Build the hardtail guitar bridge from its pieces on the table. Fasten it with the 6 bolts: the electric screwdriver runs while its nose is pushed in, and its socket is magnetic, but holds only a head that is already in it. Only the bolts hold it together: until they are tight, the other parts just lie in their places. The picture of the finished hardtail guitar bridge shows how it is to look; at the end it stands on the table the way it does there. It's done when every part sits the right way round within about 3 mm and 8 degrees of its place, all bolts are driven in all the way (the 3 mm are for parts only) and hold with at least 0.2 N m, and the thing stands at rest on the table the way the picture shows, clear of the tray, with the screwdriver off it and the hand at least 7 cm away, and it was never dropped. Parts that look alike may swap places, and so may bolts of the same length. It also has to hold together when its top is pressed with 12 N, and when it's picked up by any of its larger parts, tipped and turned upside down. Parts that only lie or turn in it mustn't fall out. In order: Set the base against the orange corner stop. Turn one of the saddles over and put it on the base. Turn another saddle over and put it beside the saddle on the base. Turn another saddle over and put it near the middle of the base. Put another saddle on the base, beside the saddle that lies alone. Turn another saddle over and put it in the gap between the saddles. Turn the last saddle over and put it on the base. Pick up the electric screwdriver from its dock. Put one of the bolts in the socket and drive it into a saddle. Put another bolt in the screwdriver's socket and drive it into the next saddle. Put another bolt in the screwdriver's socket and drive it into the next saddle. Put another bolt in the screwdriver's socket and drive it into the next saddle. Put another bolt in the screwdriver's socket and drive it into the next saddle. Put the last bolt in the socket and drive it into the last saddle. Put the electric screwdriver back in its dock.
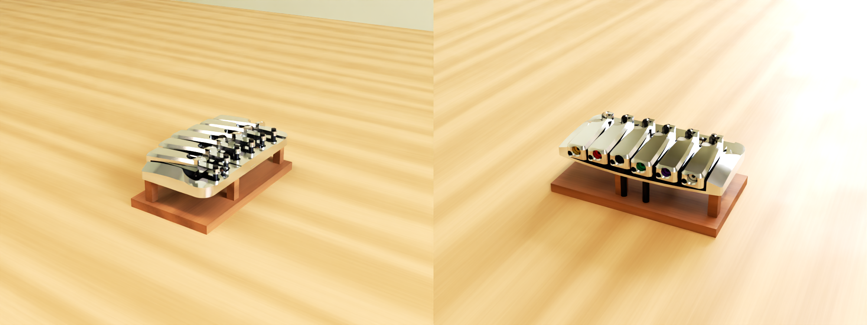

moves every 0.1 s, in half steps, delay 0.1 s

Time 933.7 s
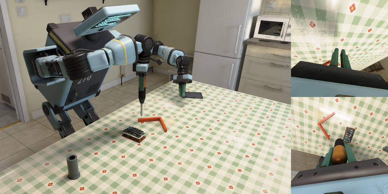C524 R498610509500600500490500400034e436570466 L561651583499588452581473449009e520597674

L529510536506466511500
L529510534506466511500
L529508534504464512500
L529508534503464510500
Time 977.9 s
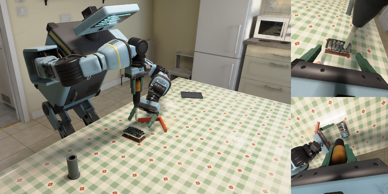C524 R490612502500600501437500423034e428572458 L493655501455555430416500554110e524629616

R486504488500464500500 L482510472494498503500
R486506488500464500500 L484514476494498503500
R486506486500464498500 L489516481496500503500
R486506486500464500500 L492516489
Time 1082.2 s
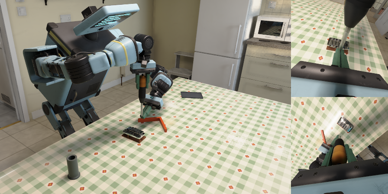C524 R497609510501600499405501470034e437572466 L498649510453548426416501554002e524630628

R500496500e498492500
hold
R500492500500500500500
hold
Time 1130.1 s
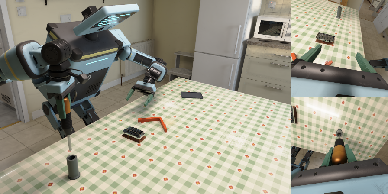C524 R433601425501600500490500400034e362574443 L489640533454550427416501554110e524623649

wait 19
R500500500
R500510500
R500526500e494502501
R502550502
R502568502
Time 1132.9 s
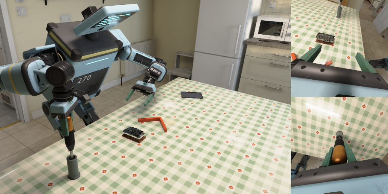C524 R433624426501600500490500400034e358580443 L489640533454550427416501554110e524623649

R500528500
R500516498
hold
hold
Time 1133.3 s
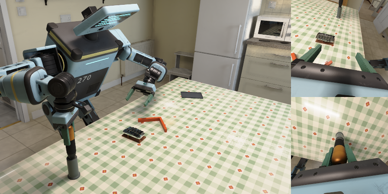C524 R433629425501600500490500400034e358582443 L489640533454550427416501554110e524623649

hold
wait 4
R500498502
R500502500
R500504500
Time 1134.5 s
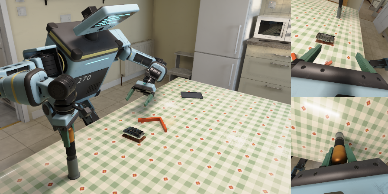C524 R433630425501600500490500400034e358582443 L489640533454550427416501554110e524623649

hold
hold
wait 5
R500500500500502500526
hold
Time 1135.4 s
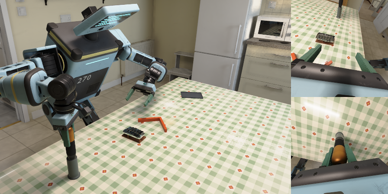C524 R433630425501600500490500401044e358582443 L489640533454550427416501554110e524623649

hold
hold
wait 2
R500496500
R500490500
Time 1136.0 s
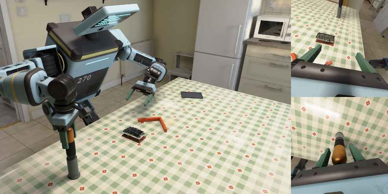C524 R433629425501600500490500401060e358582443 L489640533454550427416501554110e524623649

R500478500
R500462500
R500446500
R498432502
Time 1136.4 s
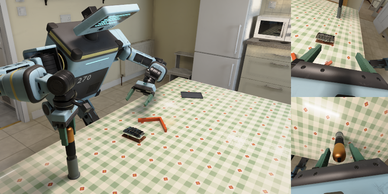C524 R433623425501600500490500401060e359580443 L489640533454550427416501554110e524623649

R500428502
R500436500
R500452500
R500470500
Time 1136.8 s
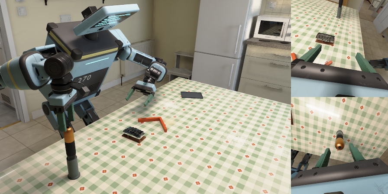C524 R433608425501600500490500401060e361577443 L489640533454550427416501554110e524623649

R502484500
R502494500
R500498500
hold
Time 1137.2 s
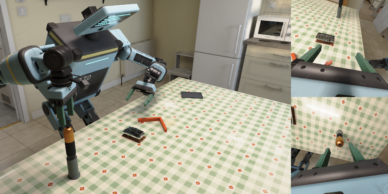C524 R434606425501600500490500401060e362576443 L489640533454550427416501554110e524623649

hold
hold
hold
hold
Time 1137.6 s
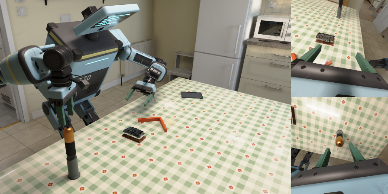C524 R433606425501600500490500401060e362576443 L489640533454550427416501554110e524623649

hold
hold
hold
hold
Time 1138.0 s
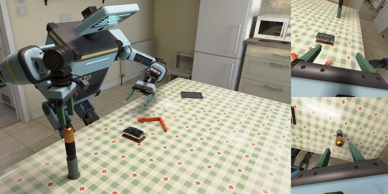C524 R433606425501600500490500401060e362576443 L489640533454550427416501554110e524623649

done
